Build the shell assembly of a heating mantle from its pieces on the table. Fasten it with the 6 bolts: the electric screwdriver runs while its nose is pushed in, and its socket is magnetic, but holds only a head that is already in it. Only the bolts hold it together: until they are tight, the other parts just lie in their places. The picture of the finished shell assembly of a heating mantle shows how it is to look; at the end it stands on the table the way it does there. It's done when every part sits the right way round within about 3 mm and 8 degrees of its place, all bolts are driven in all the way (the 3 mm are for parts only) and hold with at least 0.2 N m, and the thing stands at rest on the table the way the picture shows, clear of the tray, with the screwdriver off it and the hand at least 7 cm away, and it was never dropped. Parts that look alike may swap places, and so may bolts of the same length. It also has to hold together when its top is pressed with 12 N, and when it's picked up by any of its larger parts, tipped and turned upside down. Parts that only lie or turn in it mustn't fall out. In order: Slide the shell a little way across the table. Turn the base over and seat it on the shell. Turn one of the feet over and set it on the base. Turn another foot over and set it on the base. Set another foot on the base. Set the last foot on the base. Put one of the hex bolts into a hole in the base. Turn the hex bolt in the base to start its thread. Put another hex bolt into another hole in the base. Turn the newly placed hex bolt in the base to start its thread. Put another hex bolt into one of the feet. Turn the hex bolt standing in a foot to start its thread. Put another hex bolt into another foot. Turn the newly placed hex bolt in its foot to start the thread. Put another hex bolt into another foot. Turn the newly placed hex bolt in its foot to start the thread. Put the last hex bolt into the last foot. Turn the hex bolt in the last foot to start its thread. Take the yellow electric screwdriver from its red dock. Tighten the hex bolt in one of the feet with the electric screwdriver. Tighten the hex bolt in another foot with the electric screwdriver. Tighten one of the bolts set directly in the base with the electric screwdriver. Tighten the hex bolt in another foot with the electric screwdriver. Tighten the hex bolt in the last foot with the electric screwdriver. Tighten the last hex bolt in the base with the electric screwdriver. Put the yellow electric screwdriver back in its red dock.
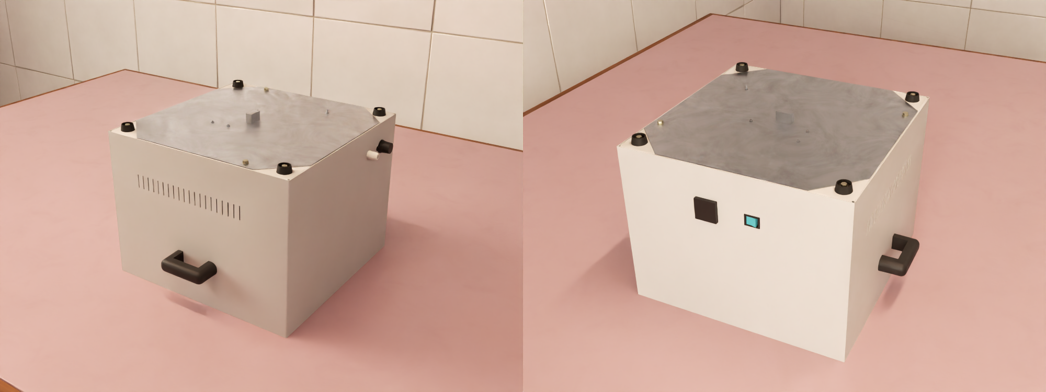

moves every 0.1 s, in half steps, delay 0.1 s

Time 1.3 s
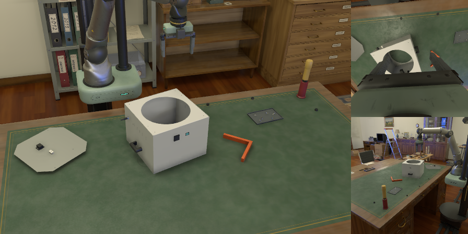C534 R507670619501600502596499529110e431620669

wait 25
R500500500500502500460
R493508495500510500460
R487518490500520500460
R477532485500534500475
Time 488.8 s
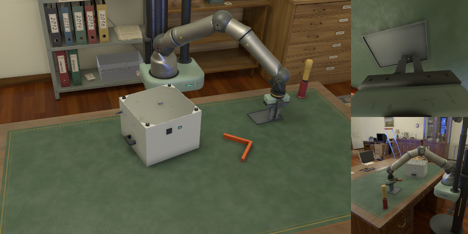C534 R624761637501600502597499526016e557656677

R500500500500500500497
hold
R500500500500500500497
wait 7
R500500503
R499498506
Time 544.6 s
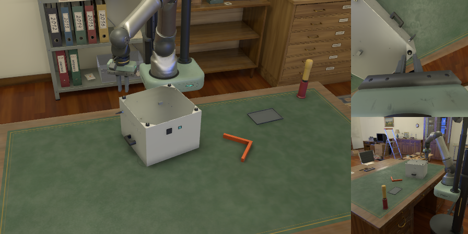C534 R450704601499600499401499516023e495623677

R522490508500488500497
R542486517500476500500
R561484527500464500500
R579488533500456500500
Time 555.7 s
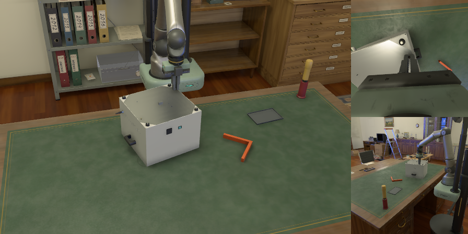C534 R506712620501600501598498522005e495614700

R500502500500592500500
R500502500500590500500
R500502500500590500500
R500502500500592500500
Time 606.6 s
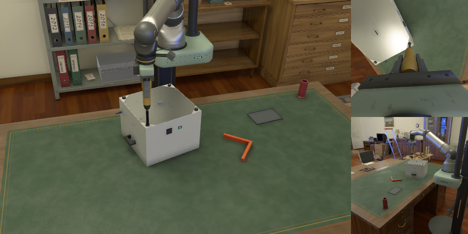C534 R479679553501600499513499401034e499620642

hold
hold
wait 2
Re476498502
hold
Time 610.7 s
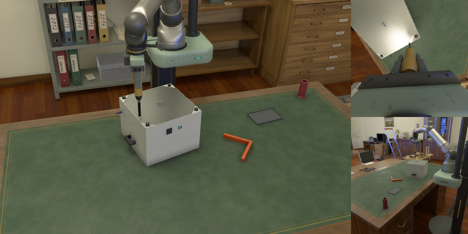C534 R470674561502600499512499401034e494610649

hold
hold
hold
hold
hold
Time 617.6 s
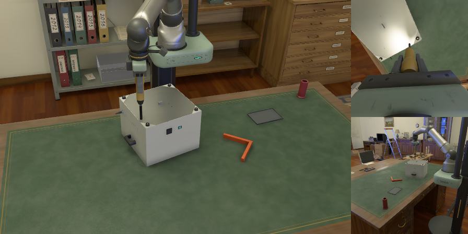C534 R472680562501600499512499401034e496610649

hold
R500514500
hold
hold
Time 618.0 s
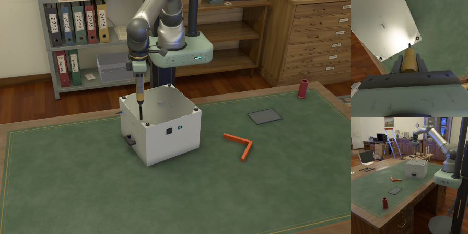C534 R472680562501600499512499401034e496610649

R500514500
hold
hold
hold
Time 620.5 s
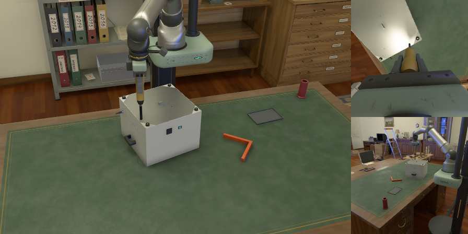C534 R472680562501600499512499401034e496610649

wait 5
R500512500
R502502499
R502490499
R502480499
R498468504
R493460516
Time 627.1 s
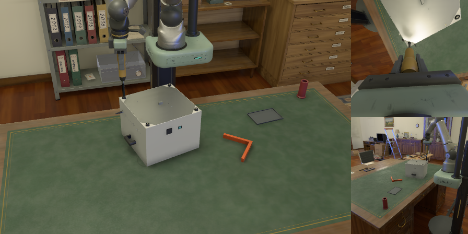C534 R451677600501600499512499401034e492586674

hold
hold
R500508500
R502510499
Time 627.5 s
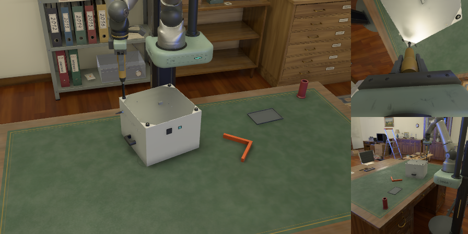C534 R451677600501600500512500401034e492587674

hold
hold
R500510500
hold
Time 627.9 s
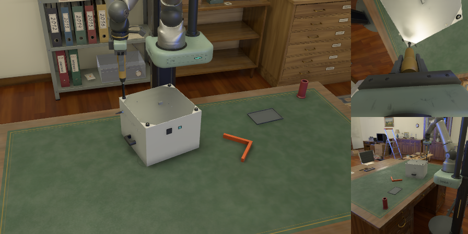C534 R451678600501600500512500401034e492587674

R500510500
hold
R503510500
R503512500
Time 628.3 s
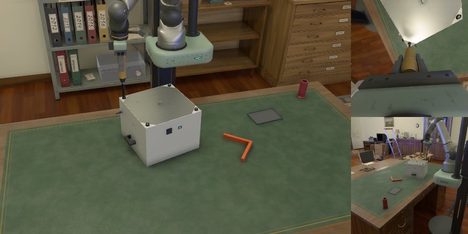C534 R451678600501600500512500401034e492587674

hold
R500510500
hold
hold
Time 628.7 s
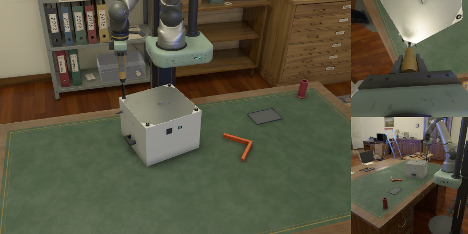C534 R451678600501600500512500401034e492587674

hold
R502512499
hold
hold
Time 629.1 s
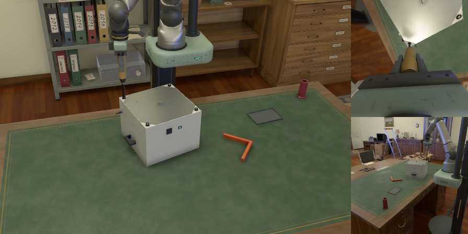C534 R451679600501600500512500401034e492587674

hold
R500512500
hold
hold
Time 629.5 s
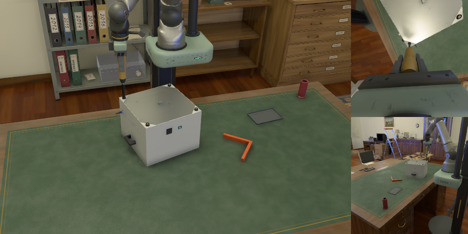C534 R451679600501600500512500401034e492587674

hold
R502514499
hold
hold
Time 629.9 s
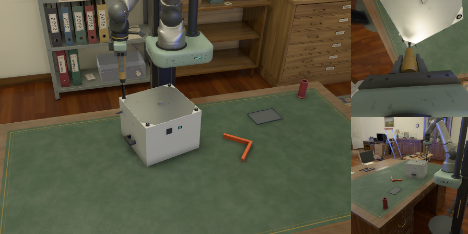C534 R451679600501600500512500401034e492587674

R500512500
hold
hold
hold
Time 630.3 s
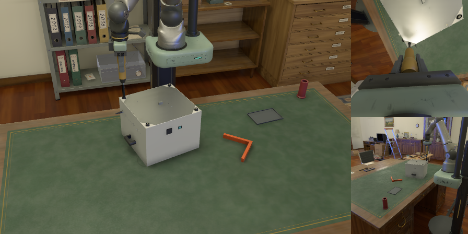C534 R451679600501600500512500401034e492587674

hold
hold
hold
hold
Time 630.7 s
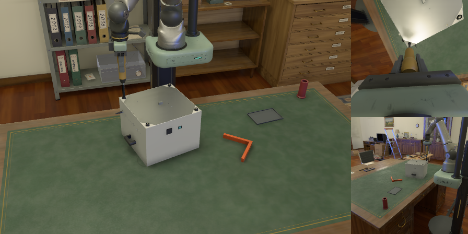C534 R451679600501600500512500401034e492587674

hold
hold
Re508500494
hold
hold
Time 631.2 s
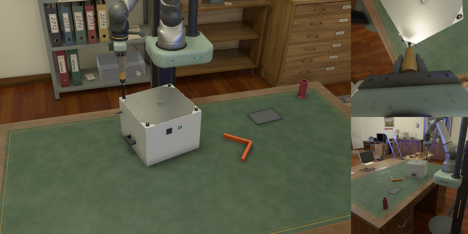C534 R451679600501600500512499401034e492587673

hold
hold
hold
hold
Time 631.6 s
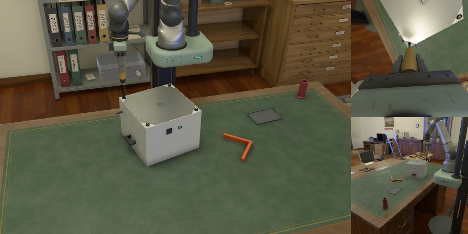C534 R451679600501600500512500401034e492587673

hold
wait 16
R502506499
R502496499
R503484500
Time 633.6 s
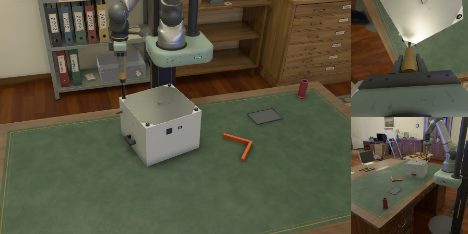C534 R451679600501600500512500401034e493587673

R504472502
R513460510
R532466523
R558476535
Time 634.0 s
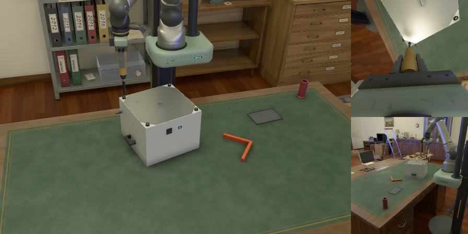C534 R452673601501600499512499401034e493585676

R578482544
R583490550
R583496553
R583502556
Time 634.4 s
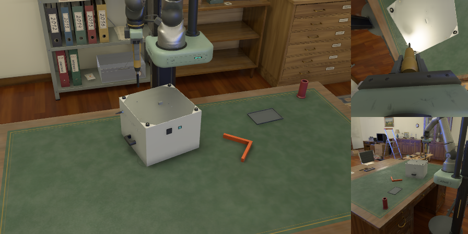C534 R470670611500600499512499401034e500577693

R583506556
R582508554
R574508548
R562508537
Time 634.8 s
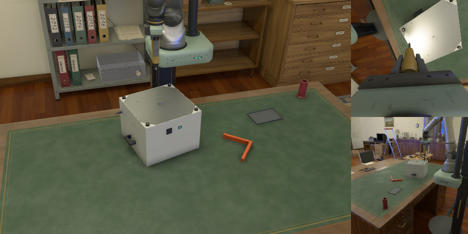C534 R488671624500600500512499401034e501573705

R543508524
R524506514
R509502505
hold
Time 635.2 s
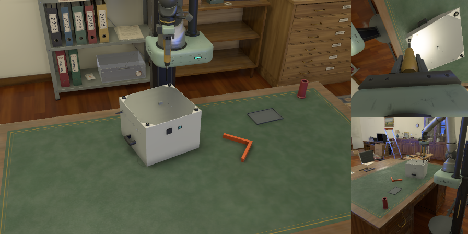C534 R496673628501600500512500401034e501573708

hold
hold
hold
R500498500
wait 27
R507502499
R512504498
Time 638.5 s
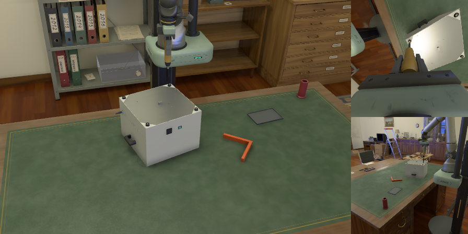C534 R496673628501600500512500401034e501573708

R512508498
R507508499
R503504500
hold
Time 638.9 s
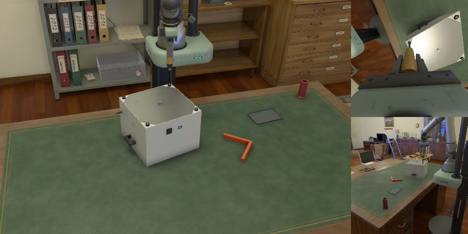C534 R498675628501600500512500401034e502573707

hold
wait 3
R500502500
R500506500
R500508500
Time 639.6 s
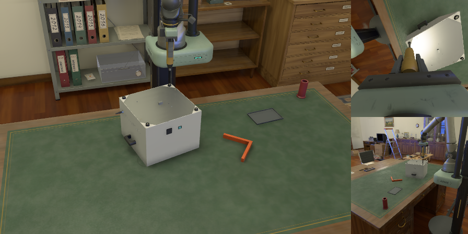C534 R498676628501600500512500401034e502573707

R500508500
R500510500
hold
hold
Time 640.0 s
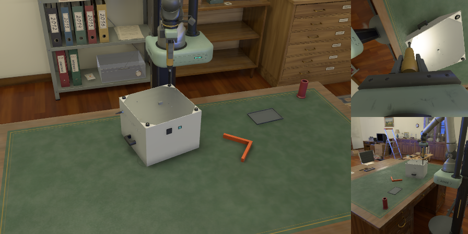C534 R498677628501600500512500401034e502573706

hold
R501508502
hold
R501508502
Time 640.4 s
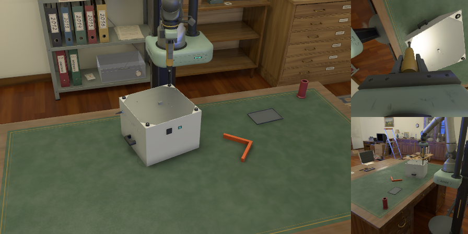C534 R498677628500600500512500401034e502573706

hold
R501506502499500498500
hold
R502508499
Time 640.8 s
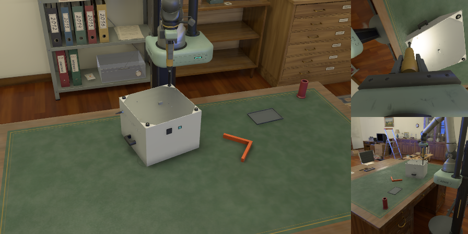C534 R498678628500600500512500401034e502573706

hold
R502508499
hold
hold
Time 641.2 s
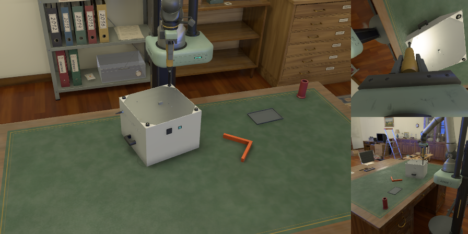C534 R498678628500600500512500401034e502573705

hold
R501508502
hold
hold
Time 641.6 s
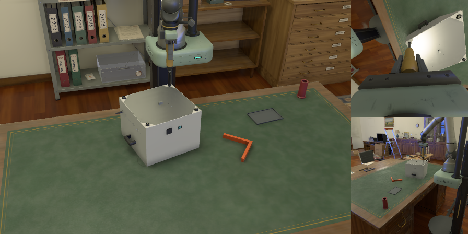C534 R498678628501600500512500401034e502573706

hold
hold
R502508499
hold
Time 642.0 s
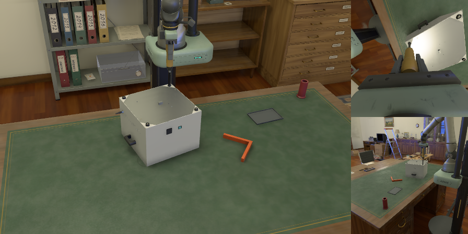C534 R498678628501600500512500401034e502573706

hold
hold
hold
R501508502
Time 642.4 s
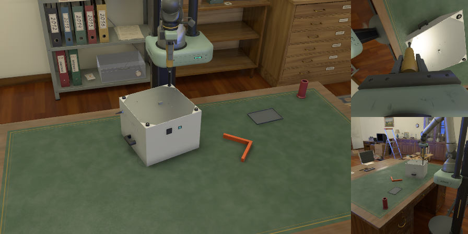C534 R498678628500600500512500401034e503573705

hold
hold
hold
R502508499
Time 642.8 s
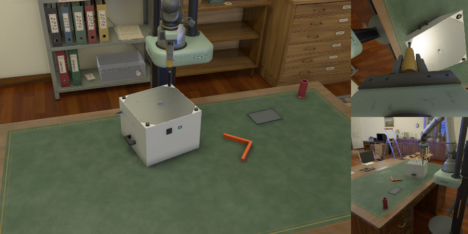C534 R498679628501600499512499401034e502573705

hold
hold
hold
R503508500
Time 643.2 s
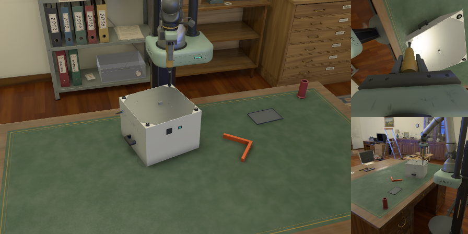C534 R498679628501600500512500401034e503573705

hold
R500508500
R500508500
hold
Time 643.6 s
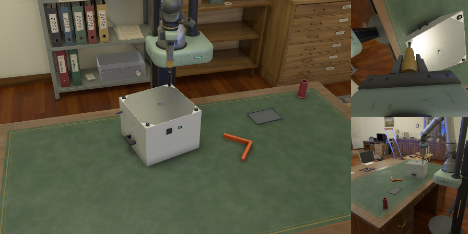C534 R498679628500600500513500401034e503573705

hold
hold
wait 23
R502500499
R503488500
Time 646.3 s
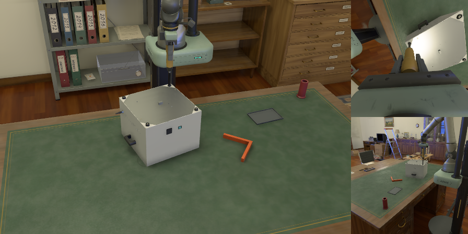C534 R498679628501600500512500401034e503573705

R503478500
R503468497
R509472482
R518488462
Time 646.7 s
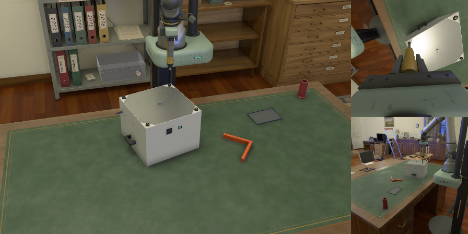C534 R499674627501600499512499401034e502573708

R522500458
R519504466
R510502481
R504500492
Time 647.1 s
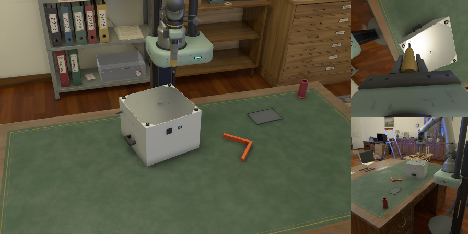C534 R503674619501600500512500401034e504574701

hold
hold
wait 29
R503500500
R508502501
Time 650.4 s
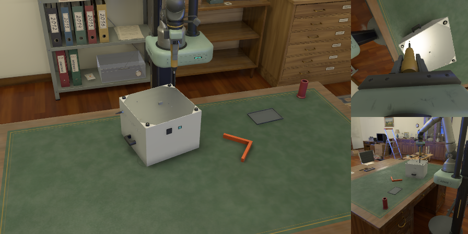C534 R503674619501600499512499401034e505575700

R511506501
R508510501
R506508501
R503504500
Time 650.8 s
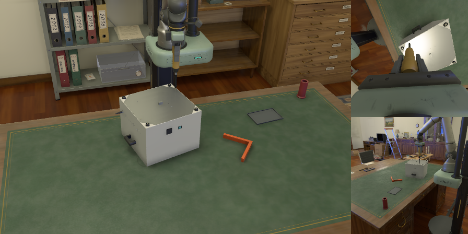C534 R505676619501600500512499401034e505575699

hold
hold
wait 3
R500502500
R500506500
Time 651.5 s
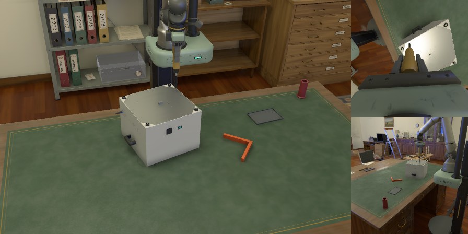C534 R505677619501600499512499401034e506575699

R500510500
R500510500
R500512500
hold
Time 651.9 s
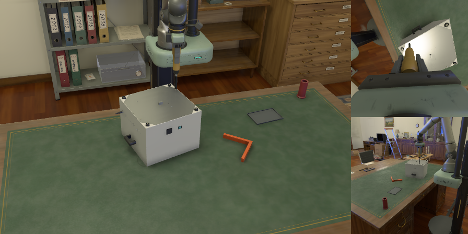C534 R505678619501600499512499401034e506575698

R498506501
R500506503
hold
R503508500
